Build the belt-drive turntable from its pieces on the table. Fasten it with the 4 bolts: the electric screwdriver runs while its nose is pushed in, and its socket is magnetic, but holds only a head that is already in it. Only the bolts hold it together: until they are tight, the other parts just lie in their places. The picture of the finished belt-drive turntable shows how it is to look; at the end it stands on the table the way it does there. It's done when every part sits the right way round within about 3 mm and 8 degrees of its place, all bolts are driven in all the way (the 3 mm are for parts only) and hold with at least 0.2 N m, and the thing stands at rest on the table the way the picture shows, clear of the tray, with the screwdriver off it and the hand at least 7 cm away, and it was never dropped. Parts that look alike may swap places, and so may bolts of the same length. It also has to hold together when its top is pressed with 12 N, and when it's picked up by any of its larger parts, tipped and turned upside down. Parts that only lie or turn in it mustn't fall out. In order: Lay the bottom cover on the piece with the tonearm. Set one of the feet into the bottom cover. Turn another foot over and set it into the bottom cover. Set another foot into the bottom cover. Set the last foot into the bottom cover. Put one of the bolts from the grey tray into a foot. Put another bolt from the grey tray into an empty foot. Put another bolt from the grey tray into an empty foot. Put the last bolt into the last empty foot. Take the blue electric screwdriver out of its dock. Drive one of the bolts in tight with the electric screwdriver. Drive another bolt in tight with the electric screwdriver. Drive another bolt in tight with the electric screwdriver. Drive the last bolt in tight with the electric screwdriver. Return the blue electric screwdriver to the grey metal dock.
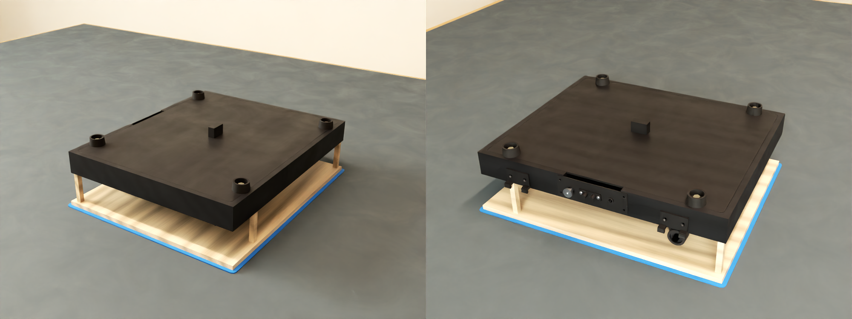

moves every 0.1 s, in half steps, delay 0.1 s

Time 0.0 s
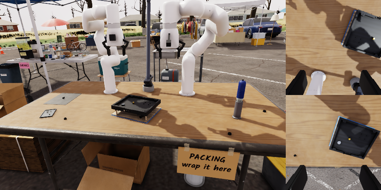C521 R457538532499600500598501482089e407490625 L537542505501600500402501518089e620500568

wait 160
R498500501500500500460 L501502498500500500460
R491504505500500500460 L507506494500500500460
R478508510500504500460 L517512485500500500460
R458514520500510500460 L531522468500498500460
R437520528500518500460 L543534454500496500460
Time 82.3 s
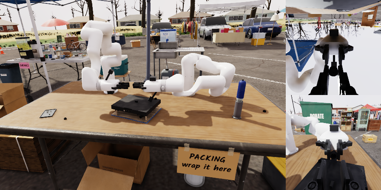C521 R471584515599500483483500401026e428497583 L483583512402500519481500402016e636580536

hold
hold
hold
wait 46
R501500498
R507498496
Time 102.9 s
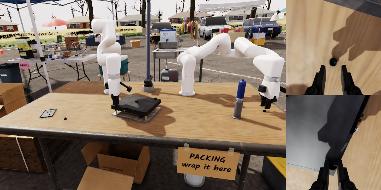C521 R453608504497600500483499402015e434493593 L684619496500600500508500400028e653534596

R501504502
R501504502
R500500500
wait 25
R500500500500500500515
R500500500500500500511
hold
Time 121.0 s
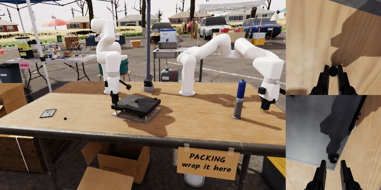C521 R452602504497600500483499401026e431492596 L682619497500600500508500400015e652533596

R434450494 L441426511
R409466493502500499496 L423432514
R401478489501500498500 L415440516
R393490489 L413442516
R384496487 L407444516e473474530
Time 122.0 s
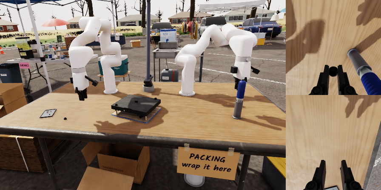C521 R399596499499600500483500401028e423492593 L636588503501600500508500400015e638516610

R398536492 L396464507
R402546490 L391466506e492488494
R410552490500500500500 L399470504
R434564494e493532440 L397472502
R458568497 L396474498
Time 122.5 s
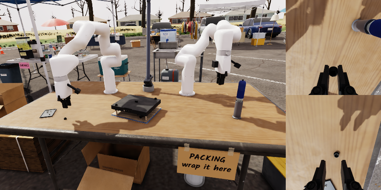C521 R375609497500600501483501401028e421499578 L609579505501600500508500400015e635512608

R479560498 L392478499e492480465
R491542498 L393482497
R498524499 L392486493
L395492488e477470448
L396498486
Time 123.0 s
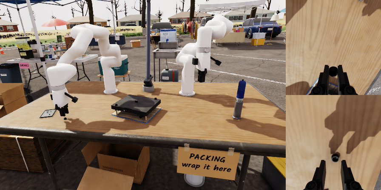C521 R372619496500600501483501401028e420503572 L580575504501600501508501400015e631505597

R502500499 L394504484
L393506482
L393510476e439466440
L397512475
L397514473
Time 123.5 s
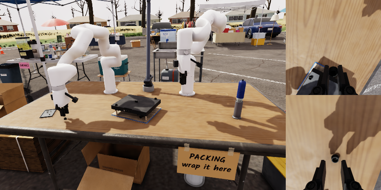C521 R372619496500600501483501401028e420503572 L551577499501600501508501400015e615495581

L397518473
L401524472
L400528470
L402530470499500502500
L403530465
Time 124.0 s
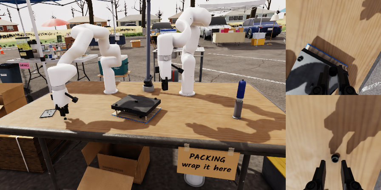C521 R372619496500600501483501401028e420503572 L524584492501600502508501400015e579489576

L404532463
L406540462
L412548467
L426554473
L445558480e439544482
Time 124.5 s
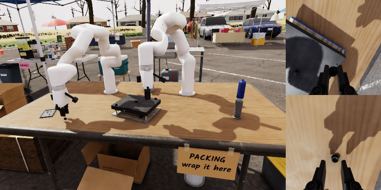C521 R372619496500600501483501401028e420503572 L499595484501600501508501400015e545501574

L471552485
L487538491
L500520492
L501510498
hold
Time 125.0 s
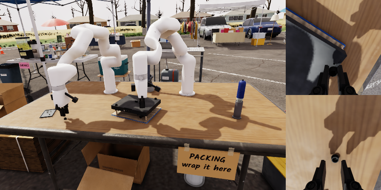C521 R372619496500600501483501401028e420503572 L495604482500600501508501400015e539506572

hold
hold
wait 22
L499506496
L499510496501500502500
L499512498
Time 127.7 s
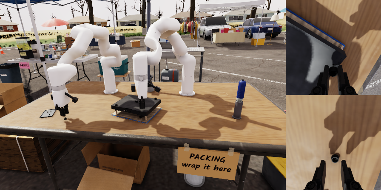C521 R372619496500600501483501401028e420503572 L495605482500600501508501400015e538507571

L499510498
L501510502
L501510502
L500506500
L500506500
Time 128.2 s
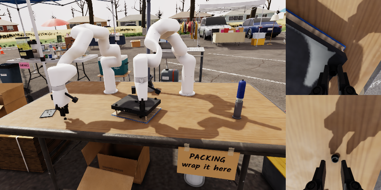C521 R372619496500600501483501401028e420503572 L495608482500600501508501400015e538507571

L500504500
L500506500
hold
L500500500
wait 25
L500500500500500500515
L500500500500500500511
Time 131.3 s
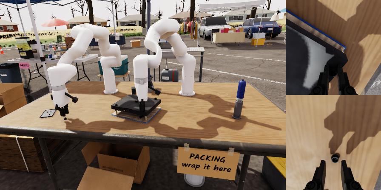C521 R372619496500600501483501401028e420503572 L495608482499600501508501400015e538508571

hold
hold
hold
hold
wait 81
R499506498
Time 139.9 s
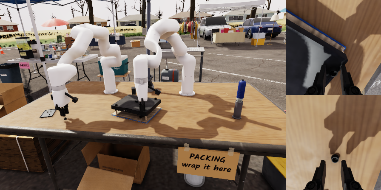C521 R372619496500600501483501401028e420503572 L495608482499600501508501400026e538508571

R497514497
R497522497
R495522497
R498518499
R500516500
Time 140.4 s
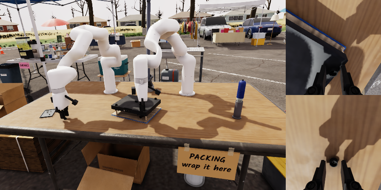C521 R371624496500600501483501401028e419505569 L495608482499600501508501400026e538508571

R502512499
R500508500
hold
hold
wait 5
R500500500500500500472
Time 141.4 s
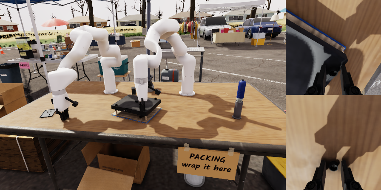C521 R371625496500600501483501401028e419506569 L495608481499600501508501400026e538508571

hold
hold
hold
hold
hold
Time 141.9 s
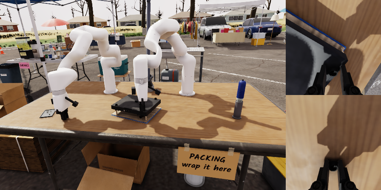C521 R371625496500600501483501401016e419506569 L495608481499600501508501400026e538508571

hold
hold
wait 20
R500494500 L500494500
R500482500 L500484500
R505462503 L504468499
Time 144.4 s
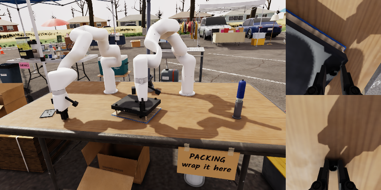C521 R371624496500600501483501401015e419505569 L495607482499600501508501400026e538507571

R514444506 L511458501
R535436515 L531456506
R560436529 L556460513
R579446536 L579470513
R584454539 L588482517e562462520
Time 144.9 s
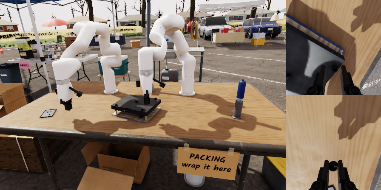C521 R383608501499600500483500401015e422495585 L506597483499600500508501400026e549499574

R591460543 L593490521
R596462544 L594494523
R597468547 L585498522
R597472547 L569500518
R599474549 L551498512
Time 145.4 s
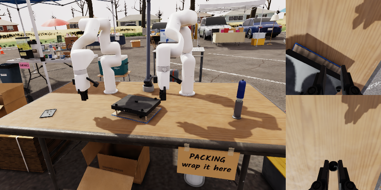C521 R408599513499600500483500401015e419489607 L529595489499600501508501400026e571490577

R596476546 L535500507
R594480546 L514500504
R597484547
R592486547
R592488545
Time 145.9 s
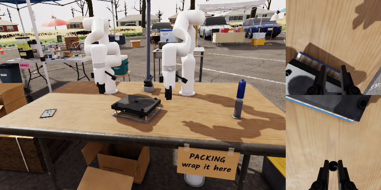C521 R434594526499600500483500401015e416489621 L534595490499600501508501400026e578489576

R594490544
R596494544
R598498545e493502506
R596500546
R591506543
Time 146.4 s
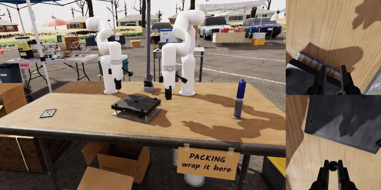C521 R459592538499600500483500402015e414489625 L534595490499600501508501400026e578489576

R591518541
R569534532
R543546521
R522546510
R507536504
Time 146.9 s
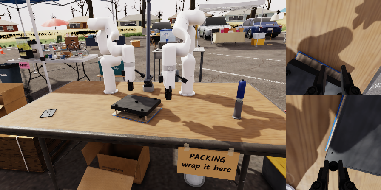C521 R475601545499600501483500401015e420488619 L534595490499600501508501400026e578489576

R500520500
hold
hold
hold
hold
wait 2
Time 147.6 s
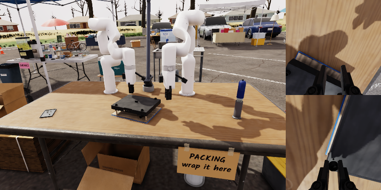C521 R475604545500600500483500401015e421488618 L534595490499600501508501400026e578489576

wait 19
R500506500
R500510500502500499500
R499512502
R498510501
R498512501
R500512500
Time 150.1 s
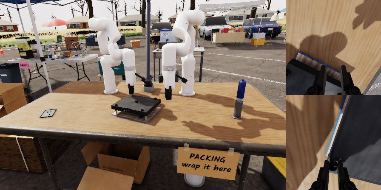C521 R475606546500600501483501401015e422488616 L534595490499600501508501400026e578489576

R502508499
R501506502
R500504500
R500504500
R499504498
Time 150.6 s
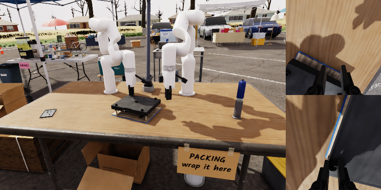C521 R475608546500600501483501401015e423488615 L534595490499600501508501400026e578489576

hold
R500500500
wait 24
R500500500500500500514
R500500500500500500510
hold
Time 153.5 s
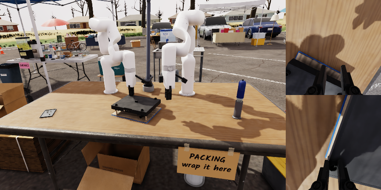C521 R475609546500600501483501401017e423488615 L534595490499600501508501400026e578489576

hold
hold
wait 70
R500496500
R500486500
R494470500500500500486
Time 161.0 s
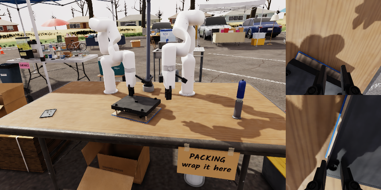C521 R475608546500600501483501401026e423488615 L534595490499600501508501400026e578489576

R479456498
R457450494500504500500
R430452489500508500500
R409464488502512499500
R397472488502516499500
